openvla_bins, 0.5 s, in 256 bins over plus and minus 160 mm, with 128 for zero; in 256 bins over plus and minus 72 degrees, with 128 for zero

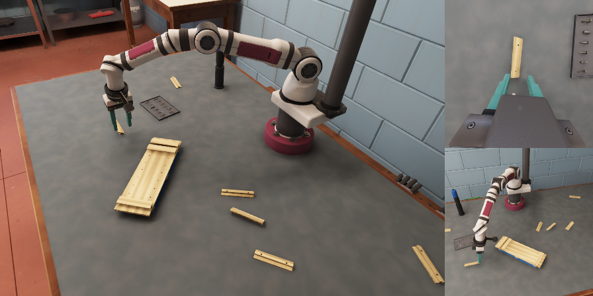R -348 -81 1056, -15 62 77, 84 -33 42, 38. Camera 685, 4 -75 -66

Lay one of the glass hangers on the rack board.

129 129 132 128 128 128 120
